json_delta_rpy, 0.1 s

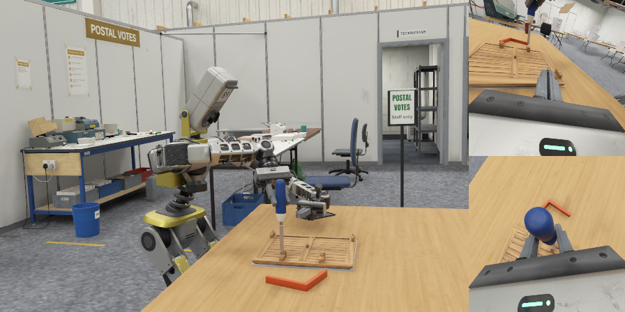R 591 -277 207, 55 -47 -69, -65 -76 0, 33. L 488 57 80, 1 -100 -5, -100 -1 2, 2. Base. Camera 1326 -1593 529, -56 82 -12, 83 56 -4

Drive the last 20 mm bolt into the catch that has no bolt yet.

{"right": {"grip": 0.21}, "left": {"position": {"x": 0.7, "y": -1.3, "z": 0.1}, "grip": 0.05}}
